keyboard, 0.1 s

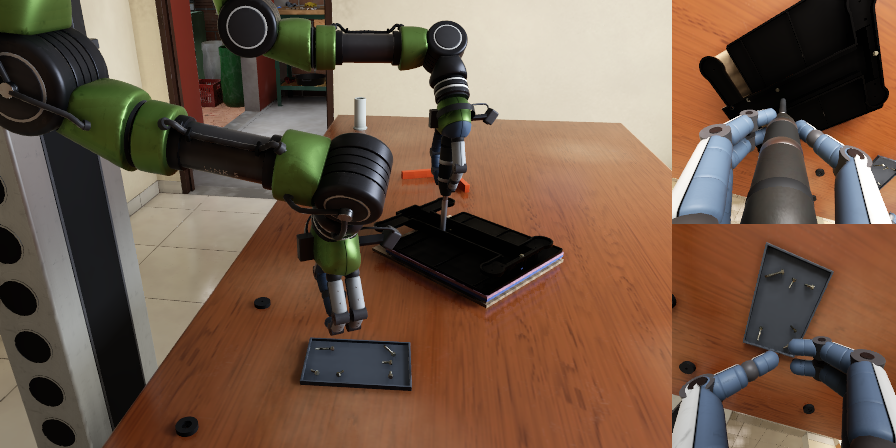R -7 430 615, 0 100 0, 33 0 -94, 10, tips 0 -14 129, 12 13 131, -12 13 131. L 201 368 966, 0 100 0, 16 0 -99, 20, tips 0 19 145, 12 -17 146, -12 -19 146. Base. Camera 511, -1 42 91, 100 2 0

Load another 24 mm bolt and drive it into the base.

L> x15
